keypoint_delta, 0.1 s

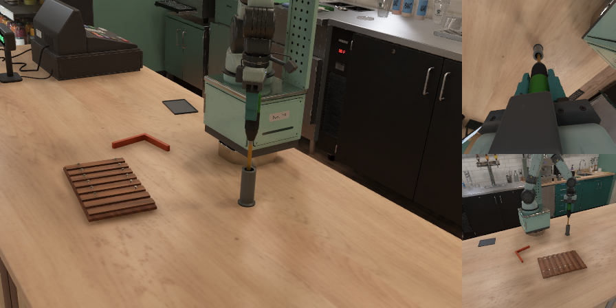R 81 476 1311, 0 100 0, 18 0 98, 36. Camera 736, 2 41 91, 100 -6 0

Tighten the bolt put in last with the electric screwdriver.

R486472501500500511499500491
